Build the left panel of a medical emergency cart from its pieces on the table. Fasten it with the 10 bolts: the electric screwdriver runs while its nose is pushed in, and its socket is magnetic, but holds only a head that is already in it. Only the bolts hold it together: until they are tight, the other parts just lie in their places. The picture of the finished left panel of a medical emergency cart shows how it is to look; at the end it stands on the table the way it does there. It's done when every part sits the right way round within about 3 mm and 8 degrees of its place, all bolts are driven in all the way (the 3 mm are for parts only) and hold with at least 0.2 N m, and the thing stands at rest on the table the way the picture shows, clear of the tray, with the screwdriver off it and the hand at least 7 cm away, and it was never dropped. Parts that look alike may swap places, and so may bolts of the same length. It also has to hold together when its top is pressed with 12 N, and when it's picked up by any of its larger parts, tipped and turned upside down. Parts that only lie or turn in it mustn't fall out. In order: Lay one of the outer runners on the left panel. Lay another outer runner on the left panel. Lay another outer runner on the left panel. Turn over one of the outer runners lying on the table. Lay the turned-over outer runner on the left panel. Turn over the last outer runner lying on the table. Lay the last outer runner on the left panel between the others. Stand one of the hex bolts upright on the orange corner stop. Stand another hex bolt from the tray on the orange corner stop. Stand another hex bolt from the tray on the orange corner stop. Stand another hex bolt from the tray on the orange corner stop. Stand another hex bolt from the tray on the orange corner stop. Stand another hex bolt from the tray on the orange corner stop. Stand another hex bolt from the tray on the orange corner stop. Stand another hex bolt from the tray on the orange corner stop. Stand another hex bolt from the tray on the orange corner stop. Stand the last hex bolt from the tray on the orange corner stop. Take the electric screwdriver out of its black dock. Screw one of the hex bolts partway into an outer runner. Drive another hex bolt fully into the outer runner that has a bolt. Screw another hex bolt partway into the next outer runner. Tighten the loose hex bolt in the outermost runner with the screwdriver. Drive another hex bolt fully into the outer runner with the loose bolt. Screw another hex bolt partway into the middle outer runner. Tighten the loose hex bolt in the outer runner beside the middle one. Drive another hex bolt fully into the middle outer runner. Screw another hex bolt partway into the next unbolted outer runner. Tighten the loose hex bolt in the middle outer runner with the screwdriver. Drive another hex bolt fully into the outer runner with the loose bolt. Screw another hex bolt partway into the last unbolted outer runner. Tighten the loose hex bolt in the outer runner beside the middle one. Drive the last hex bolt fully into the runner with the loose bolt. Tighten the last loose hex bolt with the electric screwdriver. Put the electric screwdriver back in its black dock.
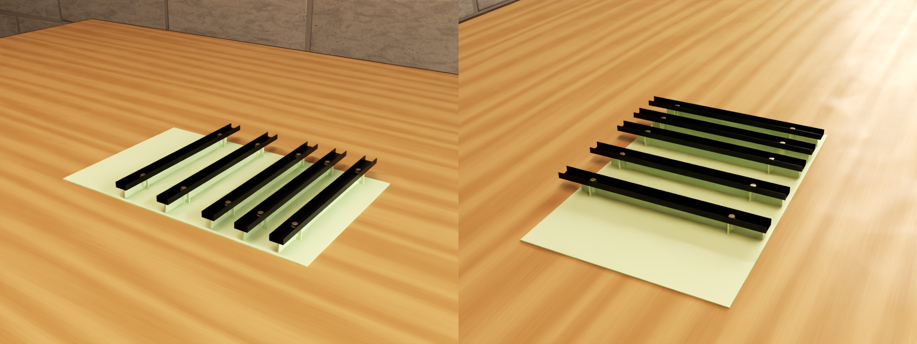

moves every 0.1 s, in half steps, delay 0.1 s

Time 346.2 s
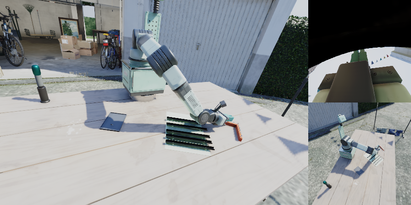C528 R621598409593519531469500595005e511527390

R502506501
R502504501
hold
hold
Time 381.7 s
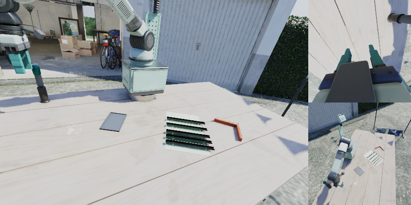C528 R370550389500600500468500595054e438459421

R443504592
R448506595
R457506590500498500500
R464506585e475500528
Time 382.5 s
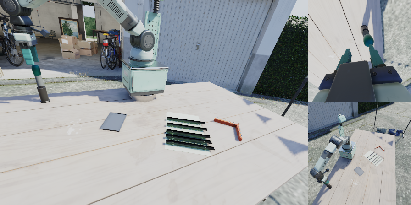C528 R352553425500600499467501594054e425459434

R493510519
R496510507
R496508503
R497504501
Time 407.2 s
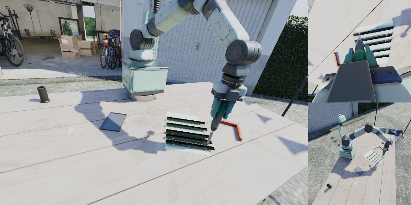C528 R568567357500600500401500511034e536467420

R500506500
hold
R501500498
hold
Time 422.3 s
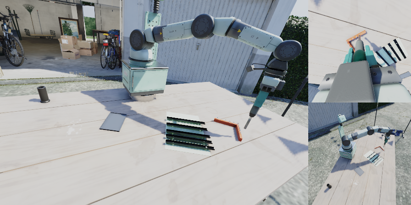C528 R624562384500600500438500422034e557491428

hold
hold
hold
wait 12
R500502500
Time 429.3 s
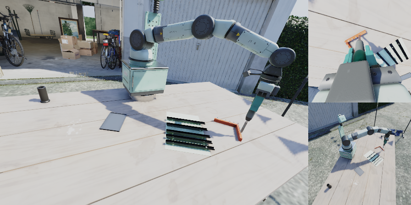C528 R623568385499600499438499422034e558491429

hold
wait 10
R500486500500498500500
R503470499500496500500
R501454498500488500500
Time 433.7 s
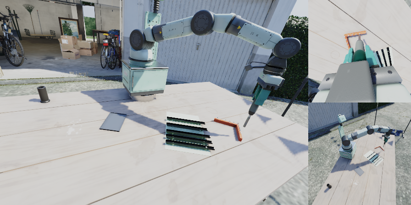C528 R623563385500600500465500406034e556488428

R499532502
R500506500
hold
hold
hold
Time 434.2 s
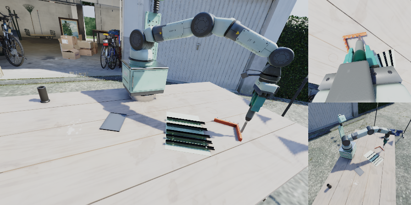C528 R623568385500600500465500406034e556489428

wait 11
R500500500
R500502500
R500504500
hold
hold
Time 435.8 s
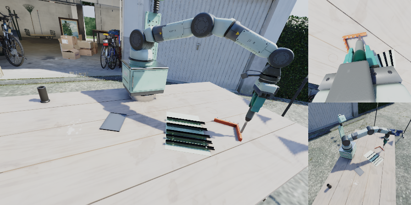C528 R623568385500600500465500406034e556489428

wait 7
R500498500
R500496500
R500494500
hold
hold
hold
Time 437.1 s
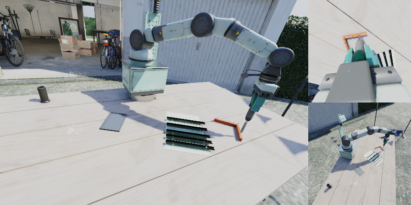C528 R623568385500600500465500406034e556489428

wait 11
R500492500500498500500
R500476500500494500500
R502462496500488500500
R504462493500476500500
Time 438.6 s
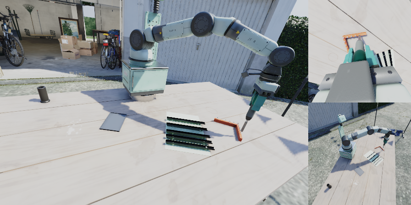C528 R623566385500600500467500405034e556488428

R504472491502470501500
R504488493502476501500
R503500495500484500500
R502506496
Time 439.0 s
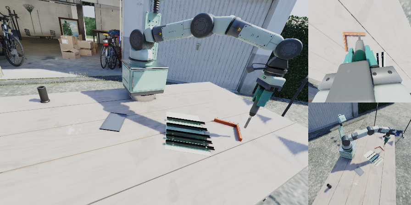C528 R624560383500600500487500401034e556490427

R501506498500498500500
R500504500
R500502500
hold
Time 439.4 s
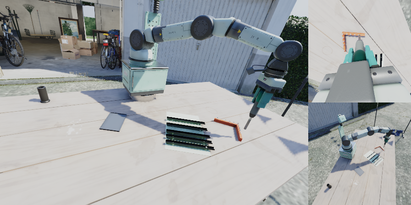C528 R624562383500600500489500401034e556491427

hold
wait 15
R499506502
R496522507
R497534510501500503500
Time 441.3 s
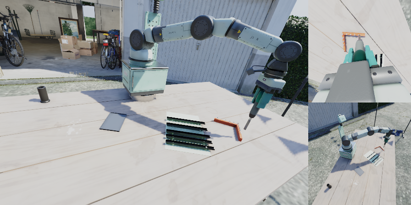C528 R624563383500600500489500401034e556491427

R498524508
hold
R500498500
hold
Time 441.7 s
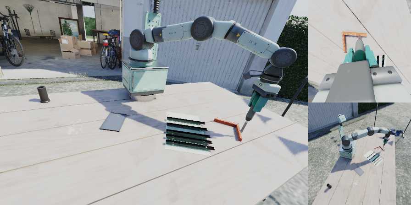C528 R623568385499600501489501401034e557492427

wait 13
R500500500
R500504500
hold
hold
hold
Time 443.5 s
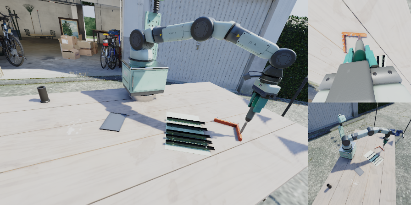C528 R623569385499600501489501401034e557493427

hold
hold
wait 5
R500500500
R500502500
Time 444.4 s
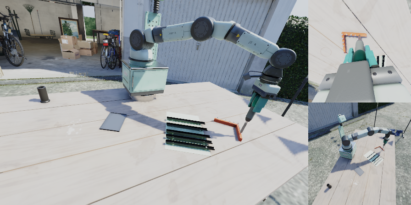C528 R623569385499600501489501401034e557493427

hold
hold
hold
hold
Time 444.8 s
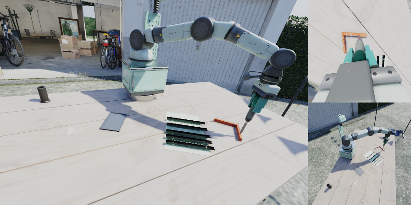C528 R623569385499600501489501401034e557493427

hold
hold
hold
hold
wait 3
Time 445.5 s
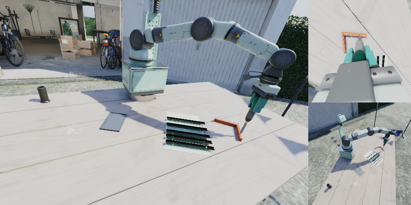C528 R623569385499600501489501401034e557493427

hold
hold
R500492500500502500500
R500472500500504500500
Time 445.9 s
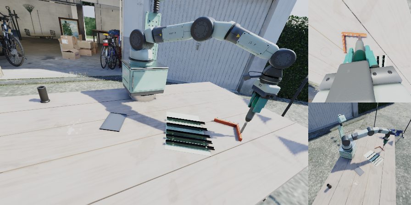C528 R623569385499600501488501401034e557492427

R490456497500516500500
R466454487498542499500
R439462479498560499500
R419468475500562500500
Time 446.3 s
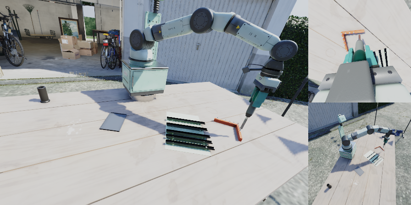C528 R616560382500600500462500408034e552480427

R405476470500560500500
R401482466500556500500
R403488467500550500500
R401492466499546502500
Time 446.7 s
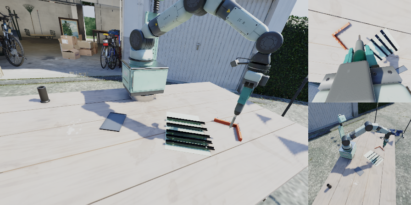C528 R598557376500600500430500429034e543468427

R402494469501544503500
R403496474500544500500
R403498476500542500500
R397498473500542500500
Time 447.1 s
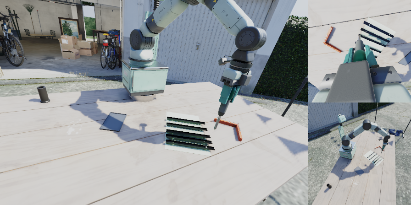C528 R576556370500600500410500457034e534458426

R401498475500542500500
R398500476499542502500
R397506478500542500500
R403512478500540500500
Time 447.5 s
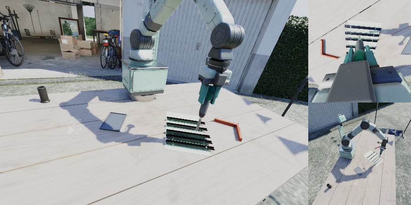C528 R550557364500600500400500492034e522451425

R416518480500534500500
R428524484500522500500
R444530492502510501500
R468530497
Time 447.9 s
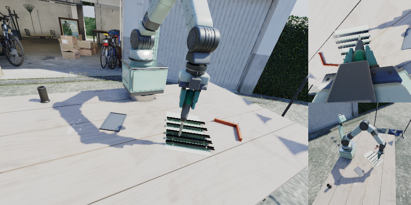C528 R535562361501600500400501510034e518451422

R486526497499502502500
R496520498
R498514499500500500500
R500508500
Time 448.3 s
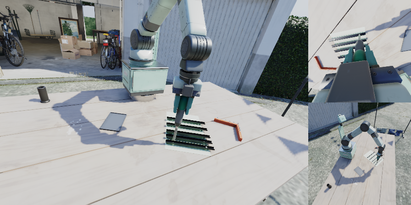C528 R532568361500600500401500511034e517453419

R500504500
hold
hold
hold
hold
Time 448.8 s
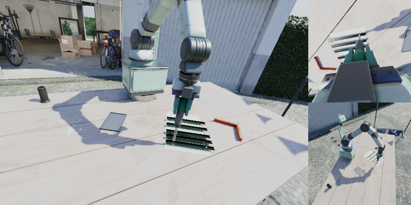C528 R532568361500600500401500511034e518454418

hold
hold
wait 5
R500500500
R502508501
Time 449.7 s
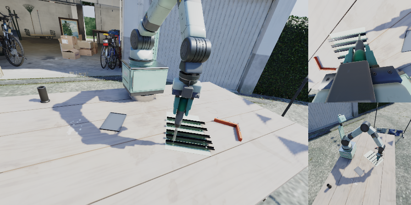C528 R532568361500600500401500511034e518454418

R503516504497500501500e513508500
R501512503
hold
R500498500
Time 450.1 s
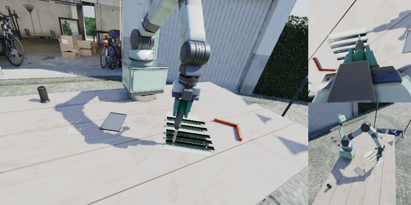C528 R533571361499600499401500511034e519455418

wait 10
R500500500
R500502500
R500502500
hold
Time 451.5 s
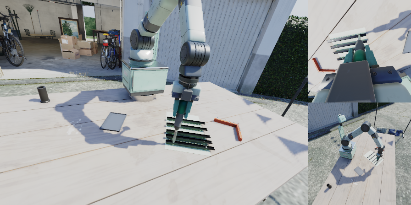C528 R533571361499600499401500511034e519455418

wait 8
R500504500
R500508500
R500510500
hold
R499508502
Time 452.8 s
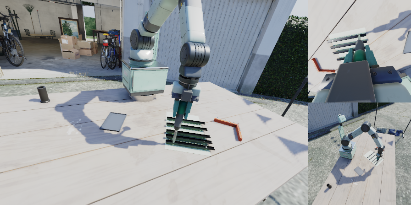C528 R533572361499600499401499511034e520456418

hold
hold
hold
hold
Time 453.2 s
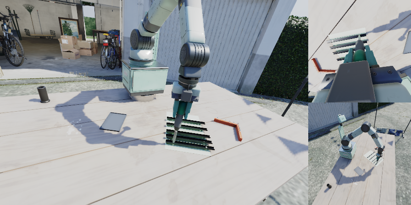C528 R533572361500600499401500511034e519456418

R499508502
hold
hold
hold
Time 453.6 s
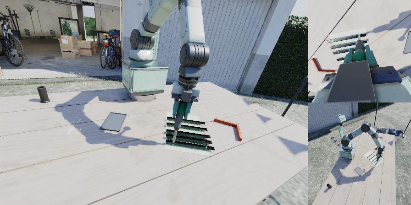C528 R533572361500600499401500511034e519456418

hold
hold
R500508500
hold
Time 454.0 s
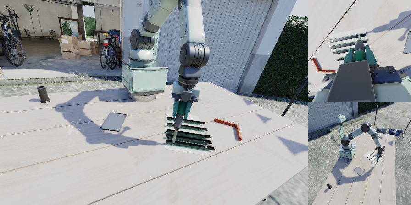C528 R533572361500600499401500511034e520456417

hold
hold
R502508501
hold
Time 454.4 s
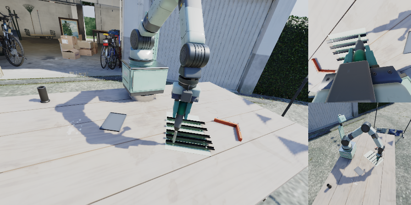C528 R533573361499600499401500511034e520456417

hold
R500506500
hold
R499506502
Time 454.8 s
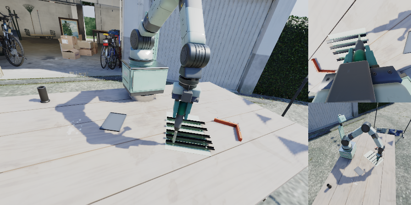C528 R533573361499600499401499511034e520456417

R499508502
hold
R500508500
hold
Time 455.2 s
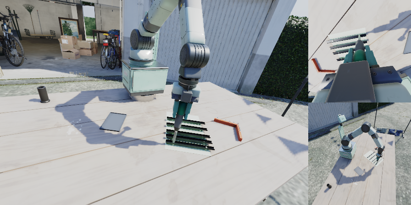C528 R533573361499600499401500511034e520456417

hold
hold
hold
hold
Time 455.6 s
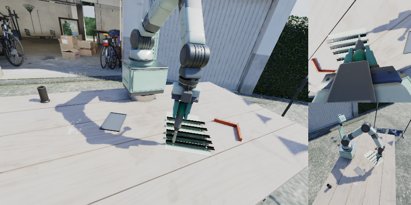C528 R533573361499600499401499511034e520456417

R499508502
hold
R502508501
hold
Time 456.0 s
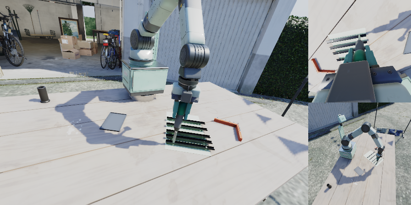C528 R533573361499600499400500510034e520456417

hold
hold
hold
hold
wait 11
